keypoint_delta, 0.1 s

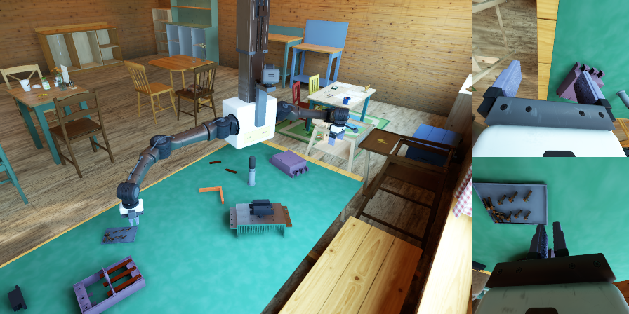R -461 929 944, -4 100 2, 95 3 30, 13. L 617 817 1525, 0 100 0, -72 0 -70, 94. Base. Camera 1024, 0 53 85, 100 0 0

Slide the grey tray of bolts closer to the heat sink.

R487519502507501504510499492 L500500500 B500500500
